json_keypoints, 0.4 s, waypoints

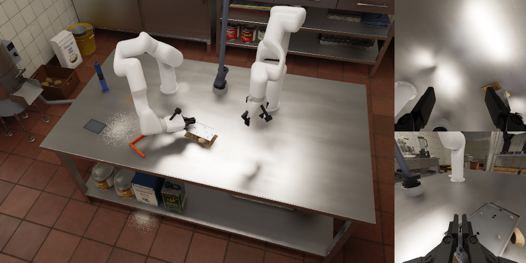R 383 -77 846, -58 80 -17, 81 59 0, 6. L 400 271 971, 0 0 -100, 77 -64 0, 84. Camera 1519 353 2156, -62 -22 -76, -28 96 -4
{"right": {"points": [452.2, -173.2, 866.1, 372.2, -85.2, 845.8, 393.4, -69.8, 845.8]}, "left": {"points": [399.6, 270.9, 1091.0, 439.8, 237.6, 971.0, 359.9, 304.8, 971.0]}}

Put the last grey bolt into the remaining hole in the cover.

{"right": {"points": [451.8, -172.8, 860.3, 374.1, -83.0, 839.9, 390.6, -71.1, 840.0]}, "left": {"points": [399.6, 270.8, 1090.9, 439.8, 237.5, 970.8, 359.9, 304.7, 970.9]}}
